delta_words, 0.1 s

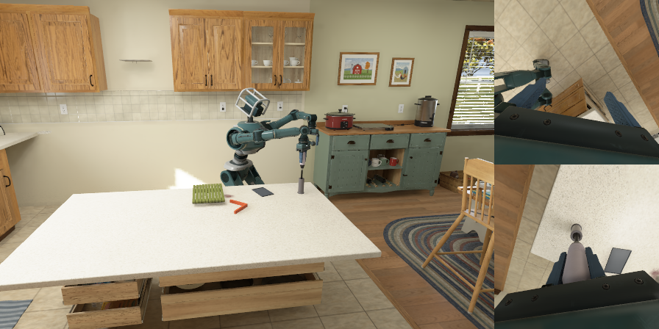R 379 570 2013, 0 100 0, -65 0 -76, 33. L 536 561 2527, -1 100 0, 73 0 -68, 110. Base. Camera 1568, 0 29 96, 100 0 0

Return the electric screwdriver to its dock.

R left 1 down 34 tipaway 0 close 32 L right 0 B500500500
